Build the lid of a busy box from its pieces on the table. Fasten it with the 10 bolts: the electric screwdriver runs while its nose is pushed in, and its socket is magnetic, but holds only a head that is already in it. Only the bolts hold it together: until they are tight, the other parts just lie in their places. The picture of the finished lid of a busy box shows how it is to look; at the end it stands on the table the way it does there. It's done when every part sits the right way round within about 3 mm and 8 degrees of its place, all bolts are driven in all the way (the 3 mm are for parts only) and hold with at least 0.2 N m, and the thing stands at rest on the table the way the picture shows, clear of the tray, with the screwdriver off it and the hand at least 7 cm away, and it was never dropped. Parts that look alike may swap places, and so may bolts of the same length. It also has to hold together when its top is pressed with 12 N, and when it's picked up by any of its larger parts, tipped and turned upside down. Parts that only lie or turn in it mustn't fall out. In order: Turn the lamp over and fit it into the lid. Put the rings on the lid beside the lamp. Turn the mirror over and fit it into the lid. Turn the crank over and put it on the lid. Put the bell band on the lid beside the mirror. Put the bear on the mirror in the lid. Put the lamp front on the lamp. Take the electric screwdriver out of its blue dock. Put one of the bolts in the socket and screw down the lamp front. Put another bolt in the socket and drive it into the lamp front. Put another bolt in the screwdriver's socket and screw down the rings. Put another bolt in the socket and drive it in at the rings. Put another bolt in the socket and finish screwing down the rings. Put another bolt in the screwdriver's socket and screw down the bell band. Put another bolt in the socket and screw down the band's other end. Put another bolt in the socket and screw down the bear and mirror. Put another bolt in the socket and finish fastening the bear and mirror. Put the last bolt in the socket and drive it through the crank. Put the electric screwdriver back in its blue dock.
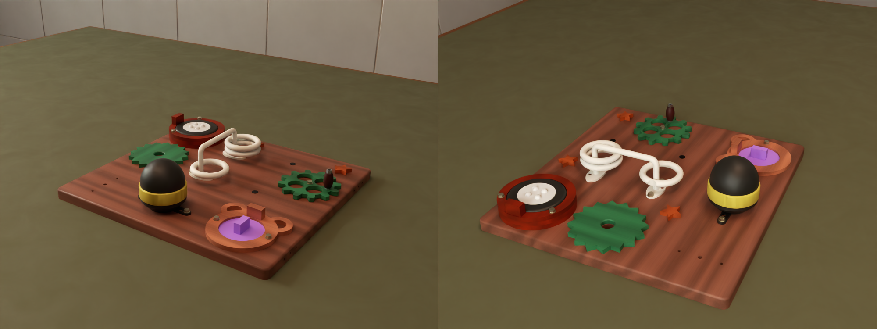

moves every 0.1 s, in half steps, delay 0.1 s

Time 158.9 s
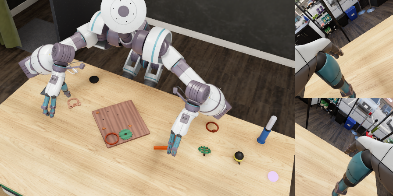C547 R409768487500600500458500409119t521487652i530630654m506630655e351783571 L549775445500600500542500591119t521513652i530370654m506370654e616802523

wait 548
R500494500 L500494500e504492502
R500484500 L500484500e508478506
R500472502 L502472502e510464508
R502462502 L502462502e510456508
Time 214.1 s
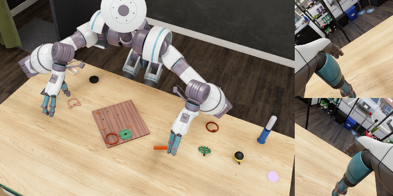C547 R409765487500600500458500409119t521487652i530630654m506630655e351780571 L549772445500600500542500591119t521513652i530370654m506370654e617798524

R500456502 L500456502e510448508
R500446500 L500446500e508440508
R500438500498500500500e512450502 L500438500e506434508
R500432502e514446501 L500432500498500500500e504428508
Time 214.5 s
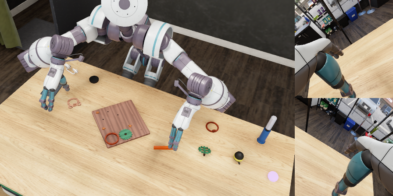C547 R409754487500600499458499409119t521487652i530630654m506630655e352769572 L549761445500600500542500591119t521513652i530370654m506370654e619786525

R500428500e514438505 L500426500e504424510
R500422500e514428507 L500422500e502420510
R500420500e516424509 L500420500500500502500e498416512
R500418502e518424513 L500418500e495416516
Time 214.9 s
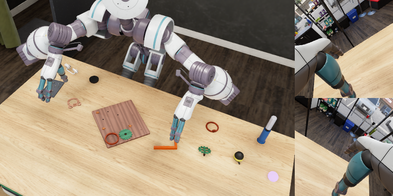C547 R409741487500600499458499409119t521487652i530630654m506630655e354760572 L549748445500600499542500591119t521513652i530370654m506370654e620774525

R500418500e521426515 L500420500e493416518
R502420500e525430517 L500422502e491416522
R502426500e529434521 L500428502e491420526
R500434500e533440527 L500432500e489426530
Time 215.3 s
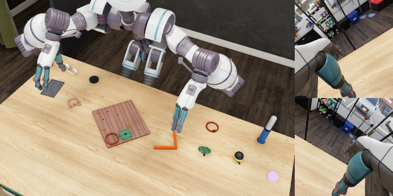C547 R409724487500600499458499409119t521487652i530630654m506630655e355744572 L549731445500600500542500591119t521513652i530370654m506370654e621757525

R500442500e535448531 L500442500e485434531
R500454500e539458534 L500452498e483444531
R498466500e541470536 L500466498e481454533
R498480498e543482536 L500478498e481466531
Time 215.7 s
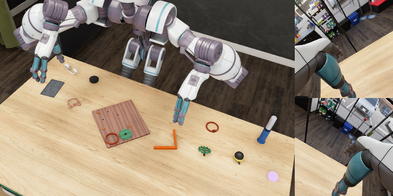C547 R409713487500600499458499409119t521487652i530630654m506630655e357733572 L549720445500600499542501591119t521513652i530370654m506370654e622743526

R498492496e543494532 L500490498e479478529
R500504496502500500500e543506528 L498502498e479490525
R500508498e535508525 L498506498502500498500e481496521
Re525502523 Le483496515
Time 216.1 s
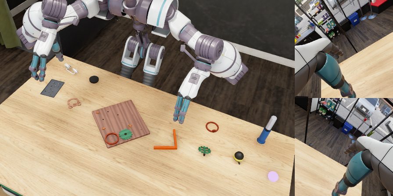C547 R409711487500600500458500409119t521487652i530630654m506630655e362733574 L549718445500600500542500591119t521513652i530370654m506370654e621739529

hold
L500500500
L500504500500500500500
hold
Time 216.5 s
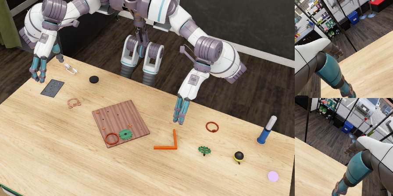C547 R409713487500600500458500409119t521487652i530630654m506630655e363733576 L549720445500600501542499591119t521513652i530370654m506370654e620739530

hold
L500496502
hold
hold
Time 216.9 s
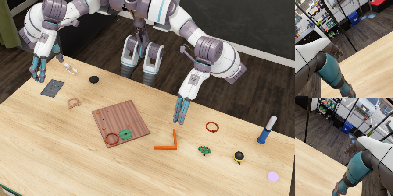C547 R409712487500600500458500409119t521487652i530630654m506630655e363733576 L549719445500600500542500591119t521513652i530370654m506370654e620739530

hold
hold
hold
hold
hold
R500498500
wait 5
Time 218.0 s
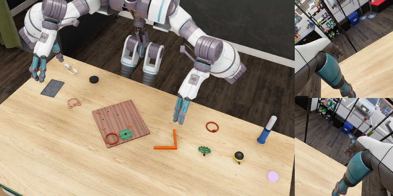C547 R409712487500600500458500409119t521487652i530630654m506630655e363733576 L549719445500600500542500591119t521513652i530370654m506370654e620739530

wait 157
B498503500
B494509500
B489517500
B484523500
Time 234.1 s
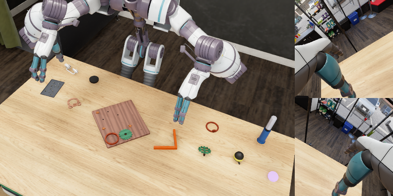C547 R410712487501600500458500409119t521487652i530630654m506630655e367732576 L551719445500600500542500591119t521513652i530370654m506370654e623739530

B481528500
B478532499
B477535499
B476537499
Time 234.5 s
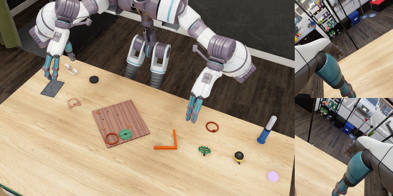C547 R426711490500600500458500409119t521487652i530630654m506630655e382732579 L566718447500600500542500591119t521513652i530370654m506370654e638739533

B476536500
B477535500
B479532500
B482528499
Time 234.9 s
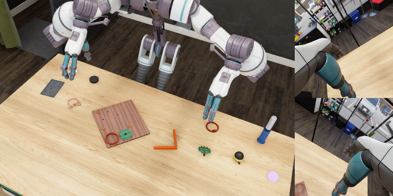C547 R443711492500600500458500409119t521487652i530630654m506630655e399732581 L583719450500600500542500591119t521513652i530370654m506370654e655739535

B485522499
B489515500
B494508500
hold
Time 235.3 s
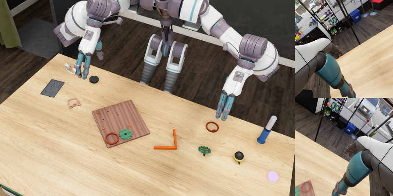C547 R453711494500600500458500409119t521487652i530630654m506630655e407732583 L594719451500600500542500591119t521513652i530370654m506370654e664739537

hold
hold
hold
hold
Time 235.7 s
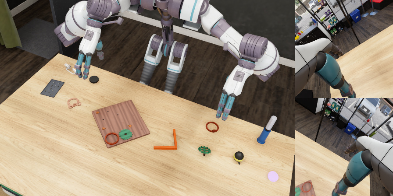C547 R452712494500600500458500409119t521487652i530630654m506630655e407732583 L592719451500600500542500591119t521513652i530370654m506370654e663739536

hold
hold
hold
hold
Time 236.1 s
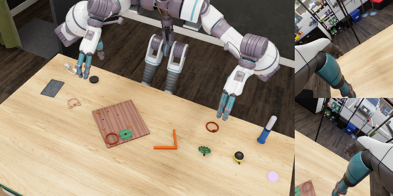C547 R453711494500600500458500409119t521487652i530630654m506630655e407732583 L593718451500600500542500591119t521513652i530370654m506370654e664739536

hold
hold
hold
hold
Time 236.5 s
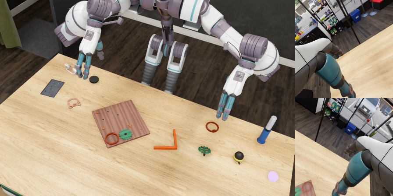C547 R453712494500600500458500409119t521487652i530630654m506630655e407732583 L593719451500600500542500591119t521513652i530370654m506370654e663739536

hold
hold
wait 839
R500504504500498500500t500503501i500497501m500497500
R498510510500496500500t500506501i500494501m500493500e485500516
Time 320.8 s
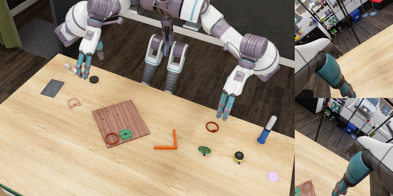C547 R453712494500600500458500409119t521487652i530629654m506630654e407733583 L593719451500600500542500591119t521513652i530370654m506370654e663739536

R495522524500490500500t500509501i500491501m500491500e465500535
R491538542500482500500t500510500i500491500m500490500e442498564
R486556560500476500500t500510500i500491500m500490500e421498591
R479566575500472498500t500510500i500490500m500489500e416504611
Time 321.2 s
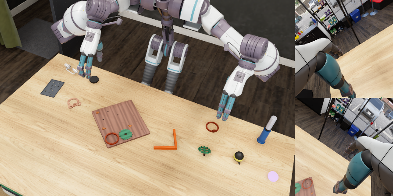C547 R452718500499600500467500406100t522498653i530618655m506619654e401733590 L593719451500600500542500591119t521513652i530370654m506370654e664739536

R477576583500468498500t500508501i500496500m500497500
R479578583500466496500t500520500i500488500m500494500
R481576579500466496500t501531497i500481499m500490499e454552610
R483576577502468498500t501528497i500481499m500488499e466554607
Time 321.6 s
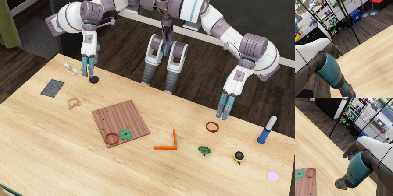C547 R447735518500600499491499400061t522522653i530601655m506607654e384740618 L593719451500600500542500591119t521513652i530370654m506370654e664739536

R483572577502468498500t500484500i500509500m500502500
R485574580502468498500
R483576581502468498500i500513500
R481578581500468498500
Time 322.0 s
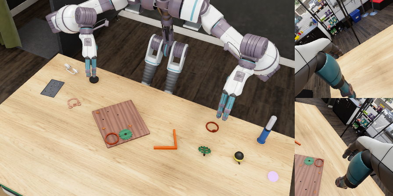C547 R444750534500600499514499401080t522509653i530608655m506609654e379749640 L593719451500600500542500591119t521513652i530370654m506370654e664739537

R481578581500468498500
R481580583502466498500
R481576583502466500500
R483576581500468500500
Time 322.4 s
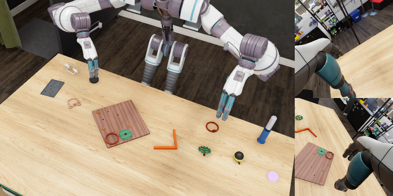C547 R441765551500600499537499407082t522507653i530609655m506609654e376750667 L593718451500600500542500591119t521513652i530370654m506370654e664739537

R483576579500468498500
R483578579502466498500
R481576579502468498500
R481576579502468498500
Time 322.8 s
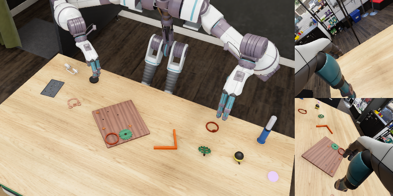C547 R437781567500600499557499418082t522506653i530609655m506609654e375742690 L593718451500600500542500591119t521513652i530370654m506370654e664739537

R481576581500468500500
R483576581500466500500
R483576579502468500500
R481574577502468498500
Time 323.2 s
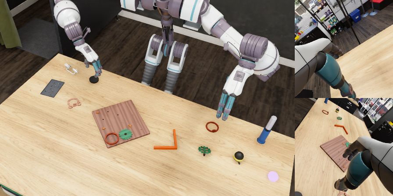C547 R434794582500600498573499432082t522506653i530609655m506609654e376731702 L593718451500600500542500591119t521513652i530370654m506370654e664739537

R479574577502468498500
R481574577500466500500
R485578578500466500500
R487584574502468500500
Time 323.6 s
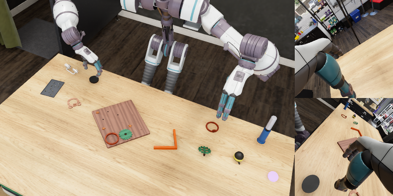C547 R430812600501600498588498453082t522506653i530609655m506609654e377719710 L593719451500600500542500591119t521513652i530370654m506370654e664739537

R488586564502468500500
R486584550502470500500
R489576538502474500500
R493564526500478502500
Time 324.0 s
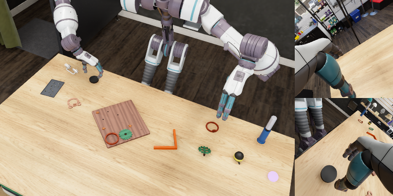C547 R428829610502600499596498472082t522506653i530609655m506609654e378724711 L593719451500600500542500591119t521513652i530370654m506370654e664739537

R497550520500484502500
R500534512502490500500
R500520506502494500500
hold
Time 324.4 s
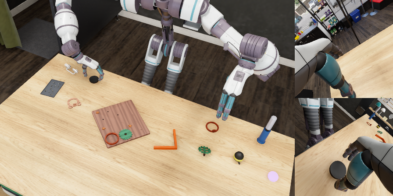C547 R428837613502600499598498481082t522506653i530609655m506609654e378730710 L593718451500600500542500591119t521513652i530370654m506370654e664739537

hold
hold
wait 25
R502502502
R502504504
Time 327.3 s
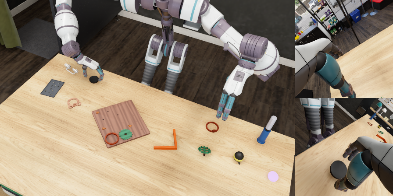C547 R428837613501600500598499481082t522506653i530609655m506609654e378730710 L593719451500600500542500591119t521513652i530370654m506370654e664739537

R504508508
R504514508500498500500
R504522506
R502526502
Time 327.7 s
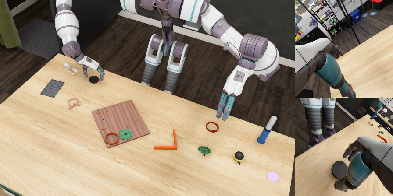C547 R428839615501600500598499482082t522506653i530609655m506609654e379731710 L593719451500600500542500591119t521513652i530370654m506370654e664739537

R500522500
R500516500
R500508500
R500504500
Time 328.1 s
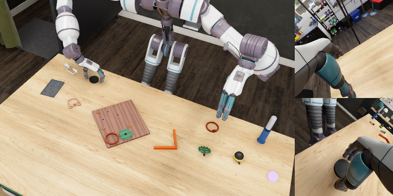C547 R428843615501600500598498482082t522506653i530609655m506609654e379733710 L593719451500600500542500591119t521513652i530370654m506370654e664739537

hold
Rt500504500i500497500m500496500
Rt500503500i500499500m500499500
Rt500507500i500497500m500498500
Rt500511500i500494500m500497500
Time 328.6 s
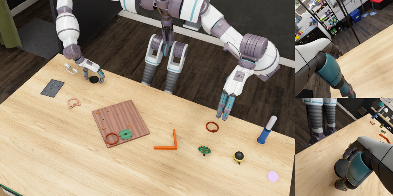C547 R428844615501600500598499482078t522509653i530607655m506607654e379734710 L593719451500600500542500591119t521513652i530370654m506370654e664739537

hold
Rt500510500i500493500m500495500
Rt500508500i500494500m500495500
Rt499495500i500500499m500498500
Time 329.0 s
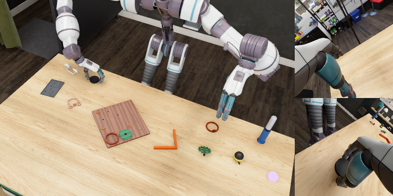C547 R428844615501600500598499482061t522520653i530601655m506602654e379734710 L593719451500600500542500591119t521513652i530370654m506370654e664739537

Rt500496500i500501500m500498500
Rm500496500
Rm500495500
Rm500495500
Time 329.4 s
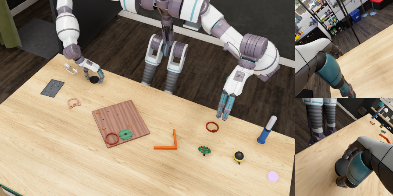C547 R428844615501600500598499482063t522516653i530602655m506598654e379734710 L593719451500600500542500591119t521513652i530370654m506370654e664739537

Rt500504500i500497500m500501500
Rt500509499i500494500m500500499
Rt500513498i500492499m500498499
Rm500496499
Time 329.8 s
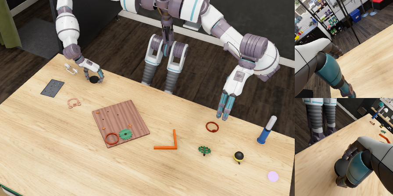C547 R428844615501600500598499482060t522518653i530599655m506598654e379734710 L593719451500600500542500591119t521513652i530370654m506370654e664739537

Rt500511499i500492499m500494499
hold
hold
Rt501511499
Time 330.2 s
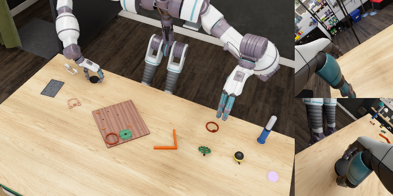C547 R428844615501600500598499482058t521519653i530598654m506597654e379734710 L593719451500600500542500591119t521513652i530370654m506370654e664739537

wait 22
Rm500495500
hold
hold
hold
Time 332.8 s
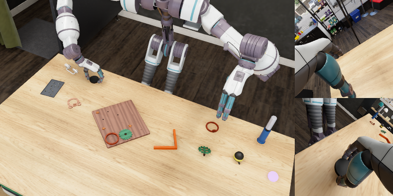C547 R428844615501600500598499482058t522519653i530598654m506597655e379734710 L593719451500600500542500591119t521513652i530370654m506370654e664739537

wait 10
Ri499493500
Rm501495499
L498500500
L490506500502500502500
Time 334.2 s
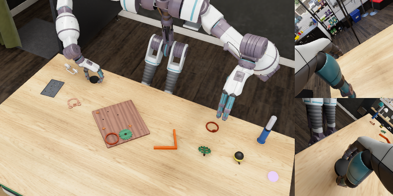C547 R428844615501600500598499482058t522519653i530598655m506597655e379734710 L593719451500600500542500591119t521513652i530370654m506370654e664739537

Ri500493499 L476516501506502504500e494504496
L456528500510502508500e490504492
L436540502516502513500e486506490
L416552507521502517500e480510485
